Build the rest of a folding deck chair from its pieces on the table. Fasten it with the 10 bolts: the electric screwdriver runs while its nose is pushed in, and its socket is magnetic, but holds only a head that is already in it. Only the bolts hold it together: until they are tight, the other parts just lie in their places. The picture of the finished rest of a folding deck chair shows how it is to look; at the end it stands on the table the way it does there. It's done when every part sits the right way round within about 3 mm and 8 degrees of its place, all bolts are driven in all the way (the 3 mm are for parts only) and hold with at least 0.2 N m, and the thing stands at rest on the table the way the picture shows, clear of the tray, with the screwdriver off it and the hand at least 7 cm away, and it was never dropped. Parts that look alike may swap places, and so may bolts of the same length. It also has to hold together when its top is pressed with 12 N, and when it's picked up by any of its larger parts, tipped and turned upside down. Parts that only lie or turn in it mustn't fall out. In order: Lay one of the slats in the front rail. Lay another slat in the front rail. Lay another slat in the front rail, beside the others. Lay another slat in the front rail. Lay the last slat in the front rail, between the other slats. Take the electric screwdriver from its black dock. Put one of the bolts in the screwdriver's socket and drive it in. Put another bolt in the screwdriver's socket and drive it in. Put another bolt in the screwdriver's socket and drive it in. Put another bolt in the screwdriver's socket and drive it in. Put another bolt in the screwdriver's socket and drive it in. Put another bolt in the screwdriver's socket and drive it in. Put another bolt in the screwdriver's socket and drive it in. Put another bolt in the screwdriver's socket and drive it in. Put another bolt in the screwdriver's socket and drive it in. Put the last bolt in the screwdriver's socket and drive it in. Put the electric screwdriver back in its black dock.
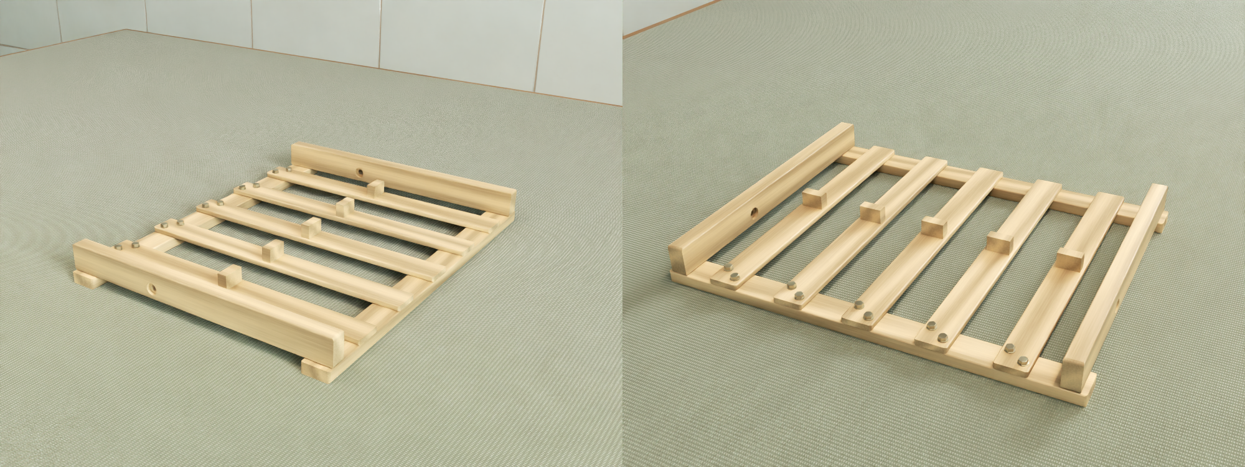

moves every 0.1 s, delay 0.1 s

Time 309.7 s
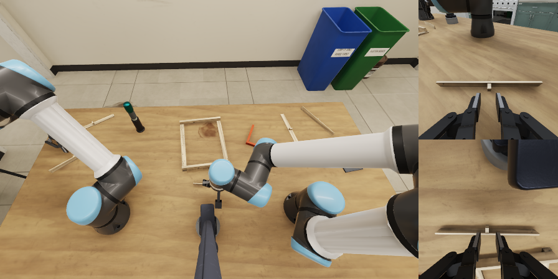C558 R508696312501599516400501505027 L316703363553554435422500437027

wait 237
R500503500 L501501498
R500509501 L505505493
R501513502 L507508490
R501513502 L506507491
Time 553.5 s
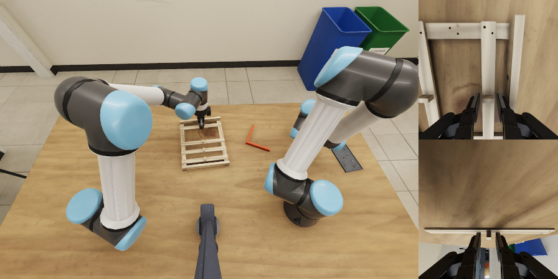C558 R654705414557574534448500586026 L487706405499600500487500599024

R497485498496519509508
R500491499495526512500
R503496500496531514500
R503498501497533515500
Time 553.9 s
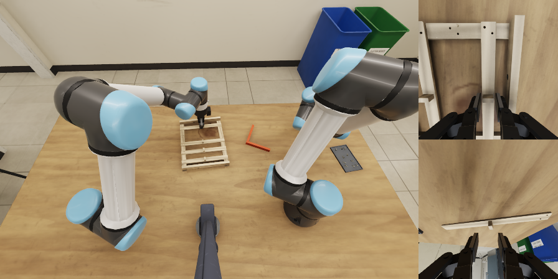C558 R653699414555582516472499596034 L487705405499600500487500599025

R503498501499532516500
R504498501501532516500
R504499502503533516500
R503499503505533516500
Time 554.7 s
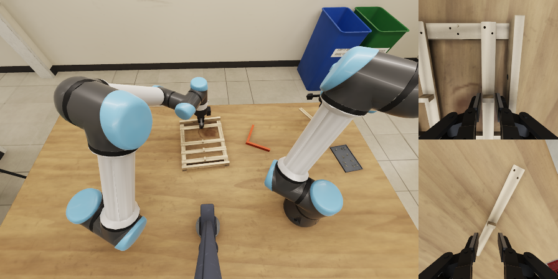C558 R656698416510599490568500573034 L487705405499600500487500599025

R503499503507519506500
R503500502506514504500
R502501501504509503500
hold
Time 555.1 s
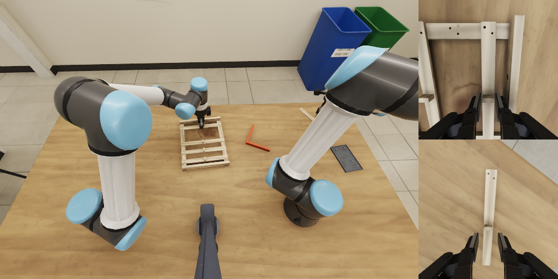C558 R657698417501600498584500555034 L487705405499600500487500599025

hold
hold
hold
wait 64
R500502500 L500497500
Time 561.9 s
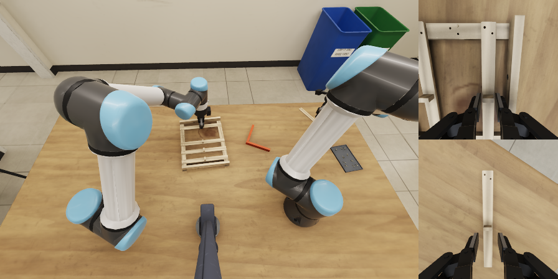C558 R657698417500600500586501552034 L487705405499600500487500599025

R500508500 L500489500
R499513500 L500479501
R499514499 L499467500
R499511499 L499458500
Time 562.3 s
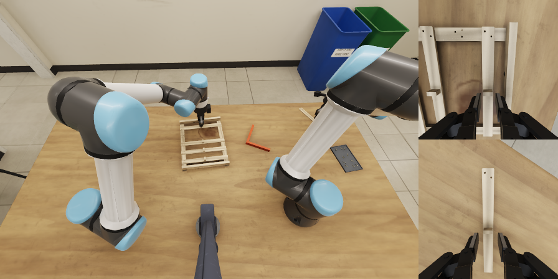C558 R657702417499600499586501552034 L486699405499600500487500599025

R500509500 L500452501
R500509500 L501449501
R500508500 L501446501
R500506500500500500466 L501447500
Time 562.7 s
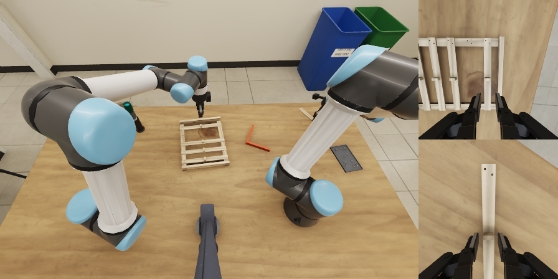C558 R657706417499600499585501552034 L487677405499600501487499599025

L501446500
R500501500 L500449498500499500500
L492451498500496500500
L481458498499491500537
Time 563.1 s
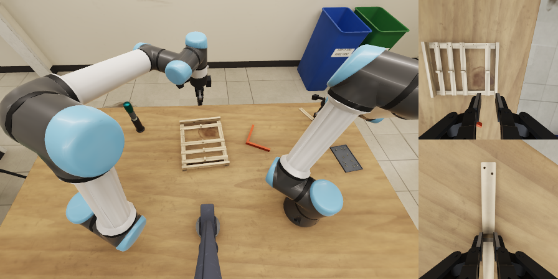C558 R657707417499600499586501552017 L486655405499600501486499599025

L466475499499484500500
L453489499499479500500
L447497500499477500500
R500501500 L447498500500476500500
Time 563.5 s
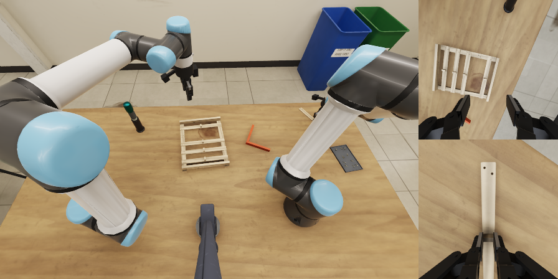C558 R657707417499600499586501552017 L470645404500600500461500592062

L448499499500476501500
L446500499499476501500
L446500497499476500500
L446500496500476500500
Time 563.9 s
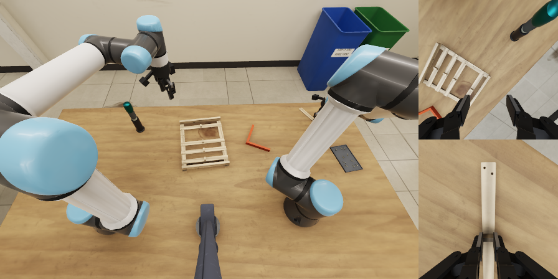C558 R657707417499600499586501552017 L445645403501600499428501570062

L446500497500476501500
L448501498500476501500
L449500498500477501500
L448500498500477501500
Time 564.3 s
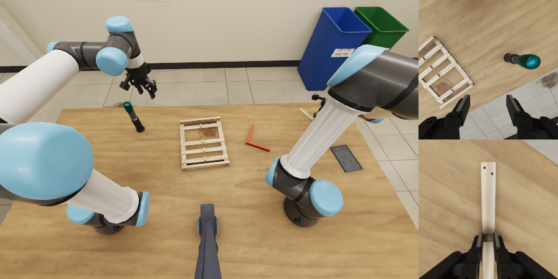C558 R657707417499600499586501552017 L425645402501600500410501544062

L447501498499477501500
L451504498500478501500
L463513499500484501500
L476520500500490501500
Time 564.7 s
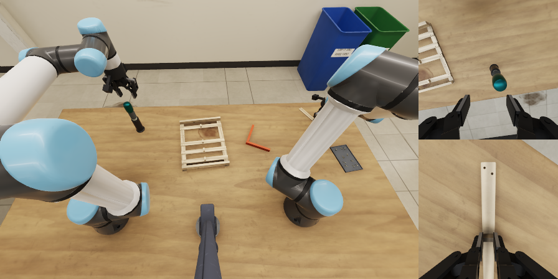C558 R657707417499600499586501552017 L403646401501600500401501512062

L489520500500495501500
L497515500500498501500
L500508500
hold
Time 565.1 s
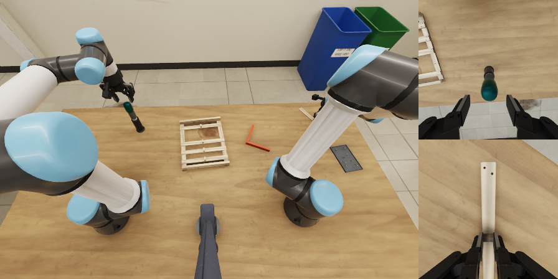C558 R657707417499600499586501552017 L399653401501600499400501505062

hold
hold
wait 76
R500495500
R501487500
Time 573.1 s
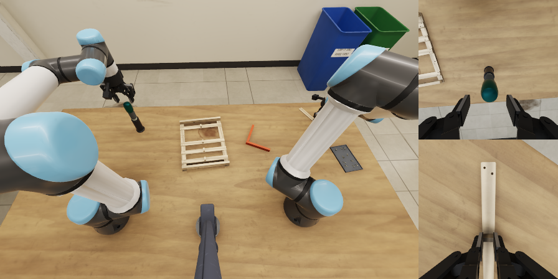C558 R657707417500600499586501552017 L399654401500600500400500505062

R498475499
R492467497500498500500
R479470496500495500500
R463483495500493500500
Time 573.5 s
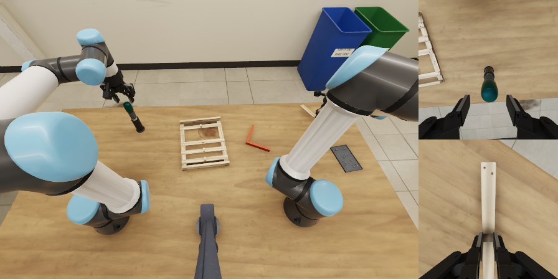C558 R656697416500600500585500553017 L399654401500600499400500505062

R452492494500491500500
R450497492499490500500
R448499492499490501500
R447500493500491501500
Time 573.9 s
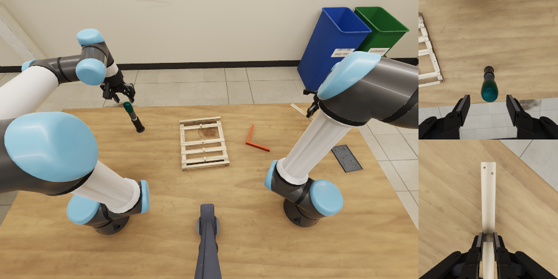C558 R634693413500600499576500565017 L399654401500600499400500505062

R447500493500491501500
R449499493500490500500
R448499493500490501500
R451499493500490501500
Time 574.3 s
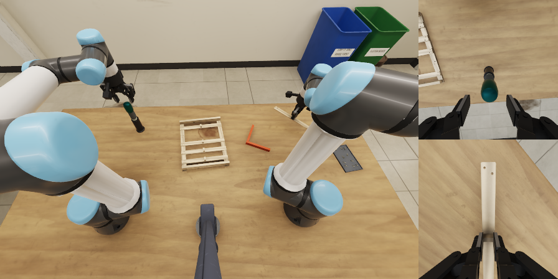C558 R614692410500600499567500574017 L399654401500600499400500505062

R452500494500490501500
R451499495500490501500
R451500494500490501500
R450501493500490501500
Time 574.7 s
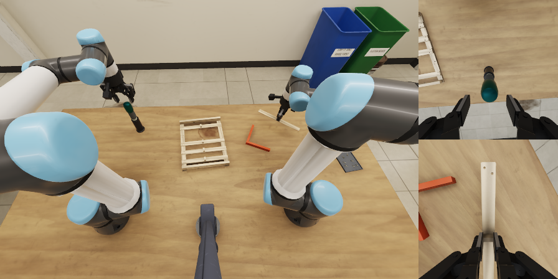C558 R590692407500600500554500584017 L399654401500600499400500505062

R449501493500490501500
R450501493500491500500
R451500493500491501500
R450500492500490501500
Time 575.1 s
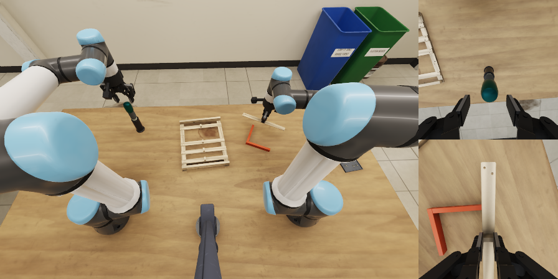C558 R571692404501600500543500590017 L399654401500600499400500505062

R451499493500490501500
R450500493500490501500
R449501492500490501500
R450501491500491501500
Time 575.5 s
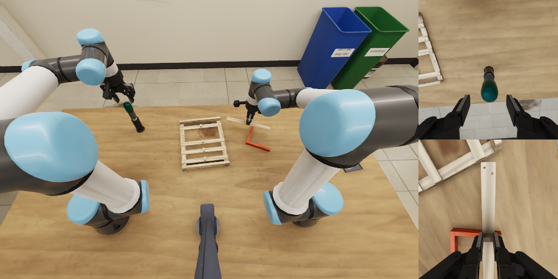C558 R549692401500600500529500596017 L399654401500600499400500505062

R451500493500491501500
R451500494500490501500
R451499494500490501500
R450498493500490501500
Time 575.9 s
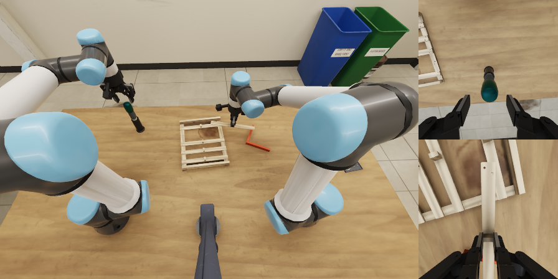C558 R528693397501600499515500599017 L399654401500600499400500505062

R452499492500490501500
R452499491500490501500
R457499492500492501500
R464499495500493500500
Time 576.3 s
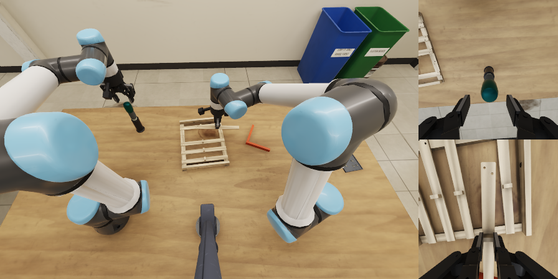C558 R506692394500600499499501600017 L399654401500600499400500505062

R469502497500494501500
R475507497500495501500
R480512498500496501500
R485517499500497500500
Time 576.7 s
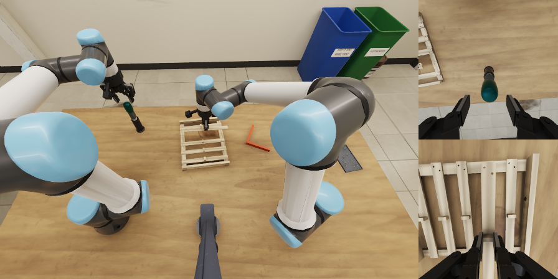C558 R492693392500600499490501600017 L399654401500600500400500505062

R491519499
R496517500
R499510501
R500505501
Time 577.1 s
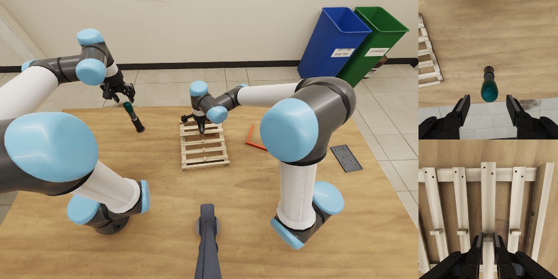C558 R488701391501600499488501599017 L399654401500600500400500505062

R500501500
hold
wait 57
R500501500
R500502500
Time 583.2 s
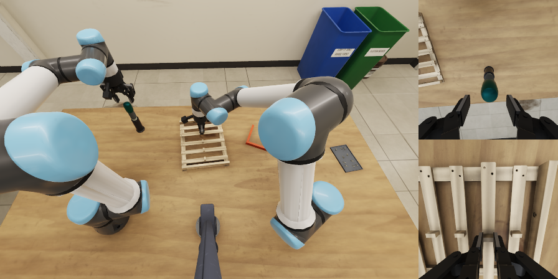C558 R488702391500600499488501599017 L399654401500600500400500505062

R500502500
R499502499
R499502499
R500502500
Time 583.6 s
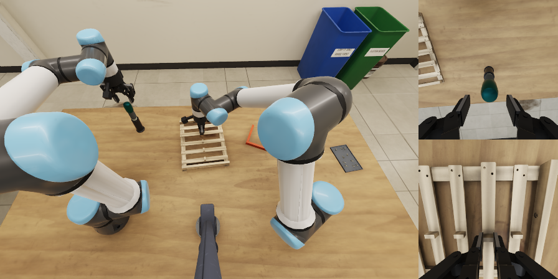C558 R488703391500600499488501599017 L399654401500600500400500505062

R500502501
R500502500
R500501500
hold
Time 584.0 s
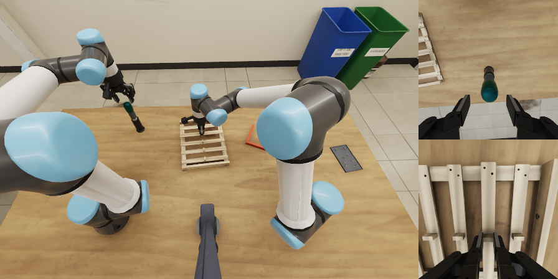C558 R488704391500600499488501599017 L399654401500600500400500505062

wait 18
R500501500
R501502500
R501503500
R500503500
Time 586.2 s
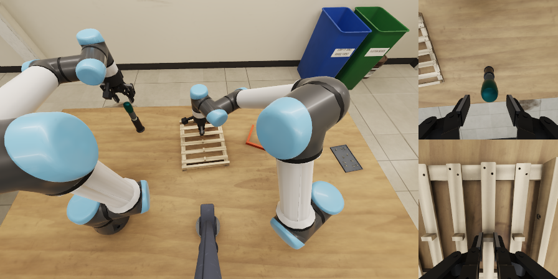C558 R488704391500600499488501599017 L399654401500600500400500505062

R500503500
R500503500
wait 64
R500502500500500500515
R500501500500500500508
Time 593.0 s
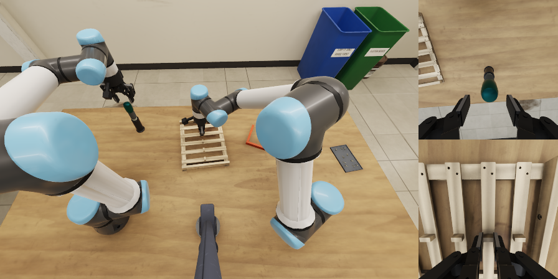C558 R488705391500600499488501599017 L399654401500600500400500505062

hold
R500499500
hold
hold
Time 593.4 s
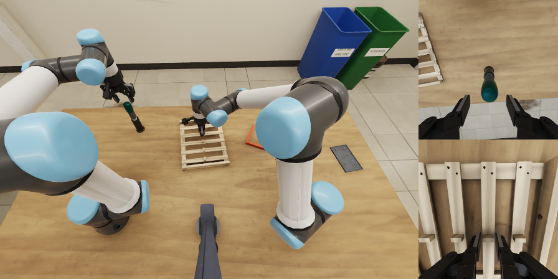C558 R488705391500600499488501599025 L399654401500600500400500505062

hold
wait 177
L499506501
L498514502
L498518502
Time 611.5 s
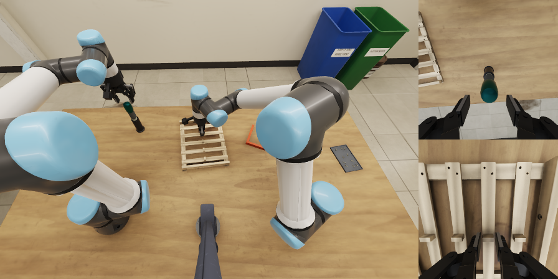C558 R488705391500600499488501599025 L398655401500600499400500505062

L499516502
L499514501
L500511500
L500509500
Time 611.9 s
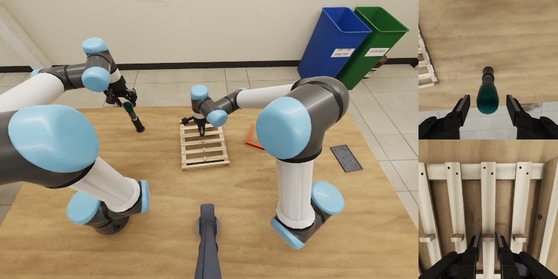C558 R488705391500600499488501599025 L398662402500600499400500505062

L500509500
L500509500
L501509500
L501508500
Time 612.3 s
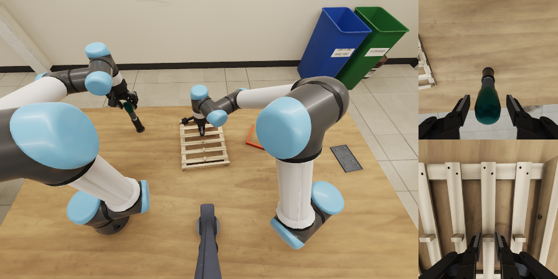C558 R488705391500600499488501599025 L398666402500600499400500505062

L500507500
L499504500
hold
L500500500
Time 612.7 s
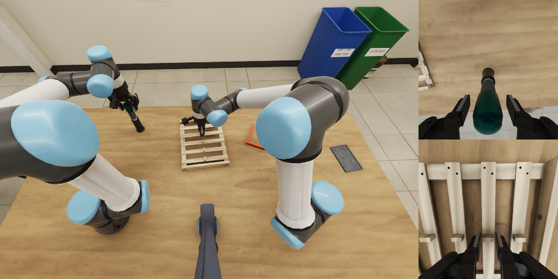C558 R488705391500600499488501599025 L398669402500600499400500505062

L500500500500500500460
L500500500500500500460
L500500500500500500460
L500501500500500500490
L500501500500500500490
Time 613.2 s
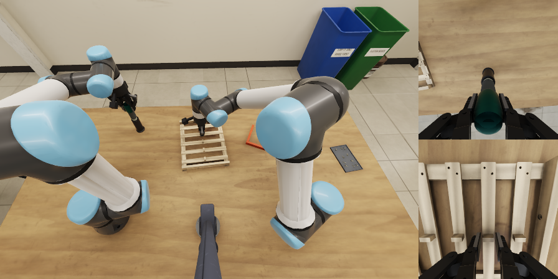C558 R488705391500600499488501599025 L398668402500600500400500505037

L500501500500500500490
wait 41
R500496500 L500496500
R499486499 L500488500
R506480501500501500484 L499478500
R521481506500502500500 L500471500
R536488509499503499500 L500468499
